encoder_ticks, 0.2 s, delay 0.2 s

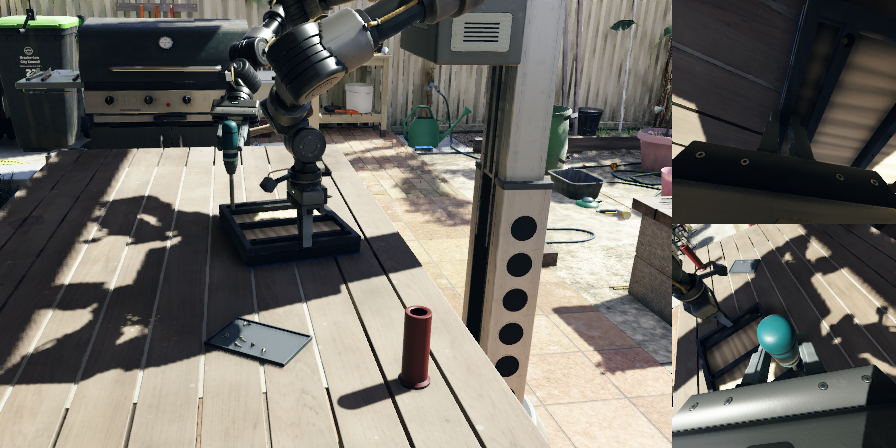R joints 75 33 -110 93 -16 7 -114, 545 -52 199, 13 76 -63, 99 -17 0, 36. L joints 66 23 -112 102 -63 -28 1, 384 166 46, 0 0 -100, 25 -97 0, 13. Torso joints 864. Base. Camera 453 1439 543, -10 -93 -34, -99 10 2
2903,2422,799,3109,1869,2124,746,36,2796,2308,774,3206,1333,1731,2060,13,864,0,0,2048

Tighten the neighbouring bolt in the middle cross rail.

2898,2421,801,3105,1870,2125,746,0,2796,2308,774,3207,1332,1730,2062,0,864,0,0,2048
